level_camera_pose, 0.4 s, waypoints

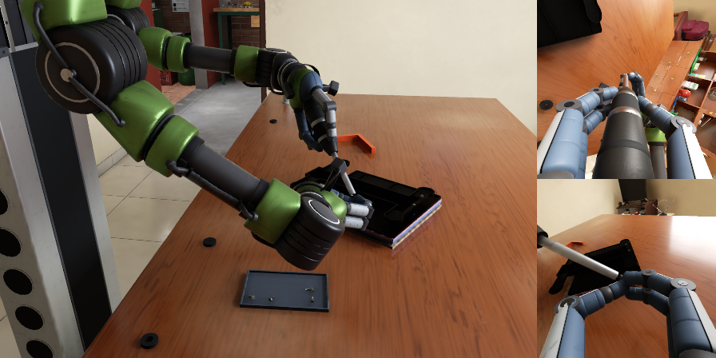R 151 383 706, 67 34 66, 65 15 -74, 0, tips 0 -5 129, 12 4 131, -12 4 131. L 104 290 788, 33 67 -67, 32 -74 -59, 19, tips 0 19 145, 12 -19 145, -12 -16 145. Base. Camera 511, -1 42 91, 100 2 0
R538596427567534566565515426000t500500500i500500500m500500500 L526572447533567433532426441019t500500500i500500500m500500500 B500500500

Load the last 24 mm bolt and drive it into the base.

R538596426567534566565515426000t500502499i500498499m500497499 L526572447533567433532426441004t500468483i500526489m500521490
